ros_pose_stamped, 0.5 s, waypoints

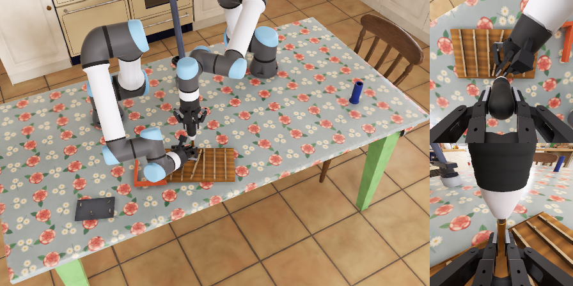R 462 -159 816, -52 75 -41, 82 57 0, 10. L 458 -152 952, 4 -2 -100, -42 -91 0, 35. Camera 1603 -565 2151, -62 28 -73, 42 91 -1
right_pose: {position: {x: 0.4619, y: -0.1588, z: 0.8156}, orientation: {x: -0.389, y: -0.745, z: -0.250, w: 0.481}}
right_gripper: {position: 0.0096}
left_pose: {position: {x: 0.4580, y: -0.1523, z: 0.9520}, orientation: {x: 0.977, y: -0.214, z: 0.022, w: 0.006}}
left_gripper: {position: 0.0354}

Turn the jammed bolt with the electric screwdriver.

right_pose: {position: {x: 0.4621, y: -0.1587, z: 0.8155}, orientation: {x: -0.387, y: -0.745, z: -0.253, w: 0.480}}
right_gripper: {position: 0.0001}
left_pose: {position: {x: 0.4581, y: -0.1523, z: 0.9510}, orientation: {x: 0.977, y: -0.214, z: 0.021, w: 0.006}}
left_gripper: {position: 0.0253}
